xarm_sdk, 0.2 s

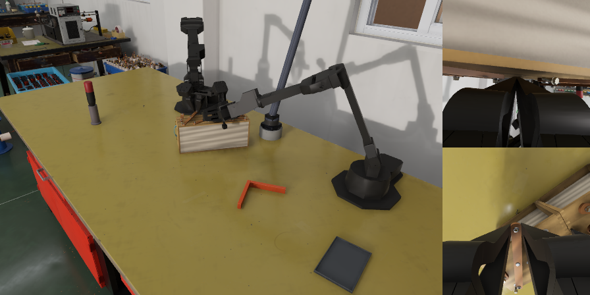R 272 -179 138, -1 1 -100, -46 89 1, 12. L 245 -104 136, -27 -85 -46, 96 -30 -1, 0. Camera 1002 781 664, -58 -64 -50, -74 67 1
right.set_servo_cartesian([271.9, -178.8, 137.6, 179.2, -0.1, -152.5])
right.set_gripper_position(156)
left.set_servo_cartesian([244.9, -104.3, 135.8, -178.9, 62.6, 73.8])
left.set_gripper_position(0)

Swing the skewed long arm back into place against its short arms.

right.set_servo_cartesian([271.9, -178.6, 137.4, 179.2, 0.0, -152.6])
right.set_gripper_position(27)
left.set_servo_cartesian([245.0, -104.3, 135.9, -178.9, 62.6, 73.8])
